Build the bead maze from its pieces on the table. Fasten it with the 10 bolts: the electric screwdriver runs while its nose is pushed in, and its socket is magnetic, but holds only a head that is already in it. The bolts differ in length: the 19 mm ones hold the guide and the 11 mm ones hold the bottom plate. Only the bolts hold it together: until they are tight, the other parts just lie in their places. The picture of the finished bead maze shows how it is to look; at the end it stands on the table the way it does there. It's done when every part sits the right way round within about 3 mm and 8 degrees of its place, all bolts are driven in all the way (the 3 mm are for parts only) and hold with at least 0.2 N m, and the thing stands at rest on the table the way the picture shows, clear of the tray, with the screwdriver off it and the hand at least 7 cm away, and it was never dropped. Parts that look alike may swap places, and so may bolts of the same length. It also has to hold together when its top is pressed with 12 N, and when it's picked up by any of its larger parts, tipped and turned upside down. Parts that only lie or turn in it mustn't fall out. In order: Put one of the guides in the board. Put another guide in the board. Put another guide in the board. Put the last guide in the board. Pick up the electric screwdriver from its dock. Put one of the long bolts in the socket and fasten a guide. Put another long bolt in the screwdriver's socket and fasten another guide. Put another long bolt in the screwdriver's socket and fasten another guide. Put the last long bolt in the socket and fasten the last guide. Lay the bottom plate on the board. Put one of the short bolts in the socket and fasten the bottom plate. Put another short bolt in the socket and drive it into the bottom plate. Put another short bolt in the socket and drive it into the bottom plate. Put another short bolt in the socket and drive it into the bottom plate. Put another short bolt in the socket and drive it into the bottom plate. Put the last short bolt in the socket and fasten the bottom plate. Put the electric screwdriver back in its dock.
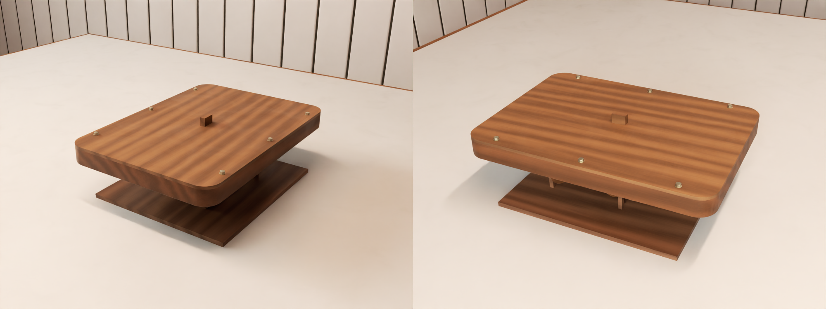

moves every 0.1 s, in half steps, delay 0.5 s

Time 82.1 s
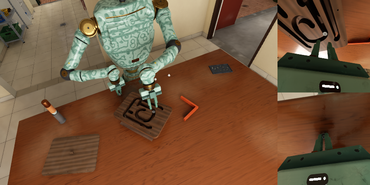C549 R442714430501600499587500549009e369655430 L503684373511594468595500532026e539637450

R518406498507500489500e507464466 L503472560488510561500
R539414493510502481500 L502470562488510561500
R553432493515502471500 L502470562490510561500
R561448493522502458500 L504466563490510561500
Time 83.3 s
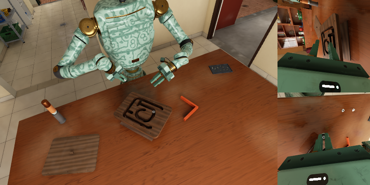C549 R462675427547586521576449541009e366645423 L503668407418539459540591508031e570664495

R576472479525506444500
R574472477525506446500
R566474478522506452500
R556476483518504459500e573544533
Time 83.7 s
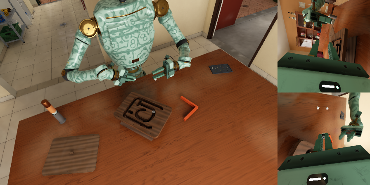C549 R481669422578552534547415524009e374659431 L505661419407503462503600500031e565672511

R535484489512504473500
R516494495
hold
R500500500
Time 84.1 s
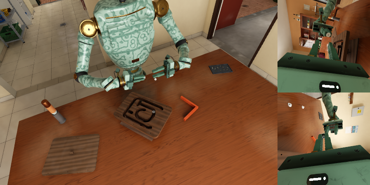C549 R496663418592514538512401506009e388671438 L505661419407501463501600499031e565672511

hold
L500500502
hold
hold
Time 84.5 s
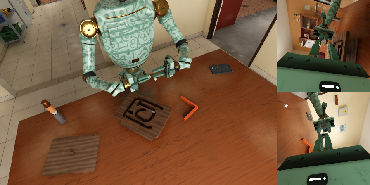C549 R501661416593501537501400501009e395675441 L505661419407501463501600499031e565672511

hold
L492500497
L484502495
L481502492500500502500
L483500492
L484500495
L488500499
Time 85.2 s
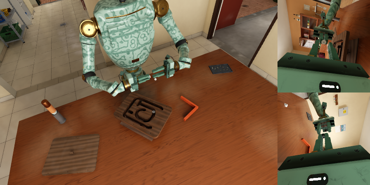C549 R501661416593501537501400501009e395675441 L504661419407501463501600499031e565672511

L492500499
L492498499
hold
hold
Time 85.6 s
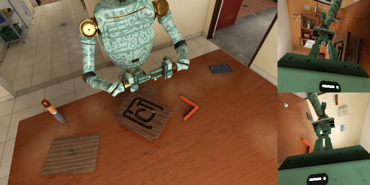C549 R501661416593501537501400501009e395675441 L501661417407500463500600499031e562673509

L500498502500498500484
hold
hold
hold
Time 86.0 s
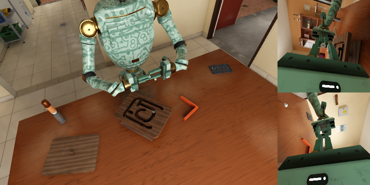C549 R501661416593501537501400501009e395675441 L499661417407500463500600499031e562673509

hold
L500498500500500500496
hold
hold
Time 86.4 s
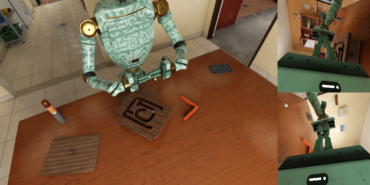C549 R501661416593501537501400500009e395675441 L499661417408500462500600500018e562674509

hold
hold
hold
hold
R500500502500500500514
R500500502500500500513
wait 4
R494498497
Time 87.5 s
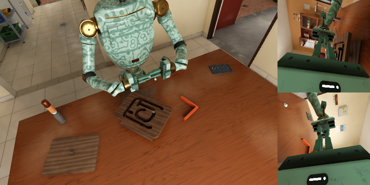C549 R501661416593501537500400500023e395675441 L499661417408500462500600500018e562673509

R482500494
R467500489
R453498482
R452498480 L498502500496506496500
R457498482 L492506495489516487500
R463500485498500504508 L487508489482528478500
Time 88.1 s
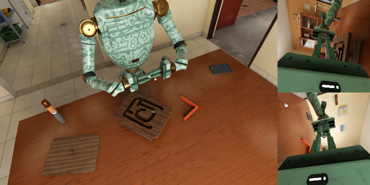C549 R499661416593501537501400500022e394675441 L499661417408500462500600500018e562673509

R463506489494500518500 L483512484475540470500
R455512488489500531500 L480516482469550463500
R443518483484500545500 L478518480466554457500
R436522480481502553500 L478520480464556455500
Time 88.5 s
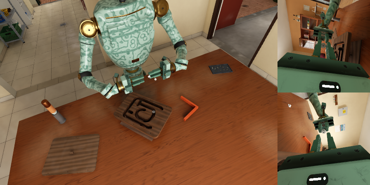C549 R490660412593501536501400500022e387672441 L499662417406502466504600496018e562673506

R430520480481502557500e441428463 L480522478462556454500
R430520480481502559500 L484524476462558454500
R429516482481502557500 L486524475462556454500
R427514481479502558500 L488522473462556452500
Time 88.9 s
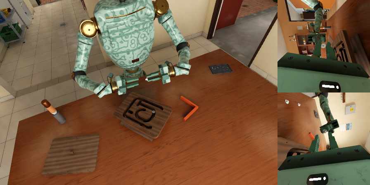C549 R481663409591522535521402508030e377664435 L494665413403522496522593471018e563664485

R426514479479502558500 L488520473462556454500
R424512477479502558500 L491520471462556454500e431446442
R422512477481502559500 L493522467462556454500
R420512477481502559500 L495520467460556454500
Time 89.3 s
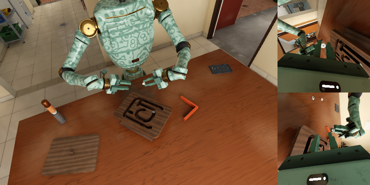C549 R468667405577557529554418519030e368653429 L491670409416550521530575441018e559653469

R422510477481502559500 L495516467460558454500
R430506480481502553500 L497516470462558454500
R439502482484502545500 L499514470462556456500
R455500486489500533500 L497514468462556456500
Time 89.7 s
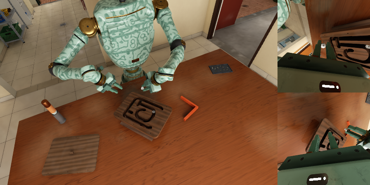C549 R451671399543589515584454528030e362636421 L489675402454583532517543411018e542637451

R478500494496500518500 L493512467464554459500
L489516467465548463500
R500500502 L489528469470540471500
R500500502500498500500 L492534477478532478500
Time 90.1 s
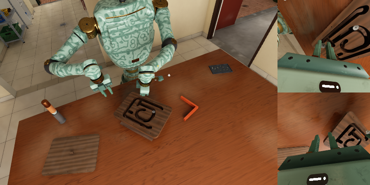C549 R435673394508600501595492530030e363629417 L489679395495598518486517402018e530632447

L495530490487520487500
L496522498493510493500
R502498502 L498518502496504498500
L500516502
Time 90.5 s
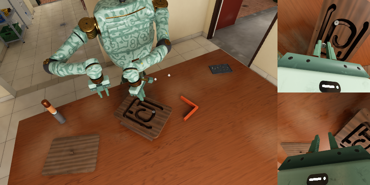C549 R432673393500600499596500529030e364628416 L489681389522597494458504409018e524632446

L500508502
L500502502
hold
hold
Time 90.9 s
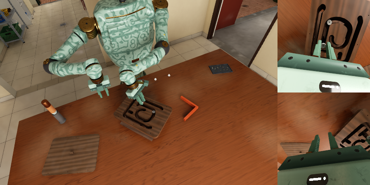C549 R432673393500600499595500530030e364628416 L488687386530594482447501415018e521636448

hold
hold
hold
hold
hold
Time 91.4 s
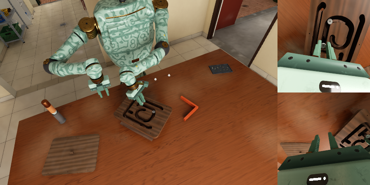C549 R432673393500600499595500530030e364628416 L488689386530594482447501415018e522637448

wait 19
L500502500
L500508500
L500512498
L502510498
L502508500
L502508500
hold
L500502502
L500500502
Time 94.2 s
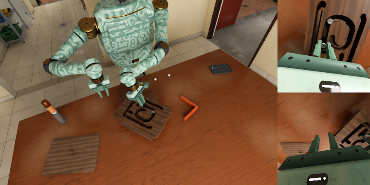C549 R432673393500600499595500530030e364628416 L488690386530594482447501415018e521637448

hold
hold
hold
hold
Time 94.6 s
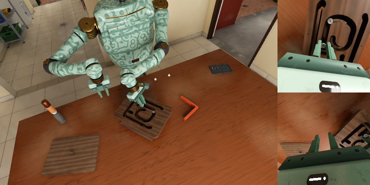C549 R432673393500600499595500530030e364628416 L488692386530594482447501415018e521638449

hold
hold
L500498500500500500515
L500498500500500500507
hold
L500500502
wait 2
L500498500
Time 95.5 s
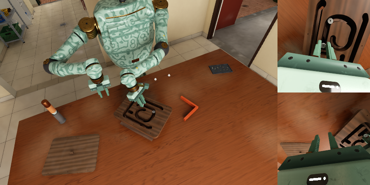C549 R432673393500600499595500530030e364628416 L488692386530594482447501415032e521638449

L500486502
L500470502
L500460504
L500460504
L500472502
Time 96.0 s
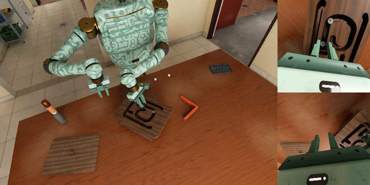C549 R432673393500600499595500530030e364628416 L488692386530594482447501415025e521638449

hold
hold
hold
hold
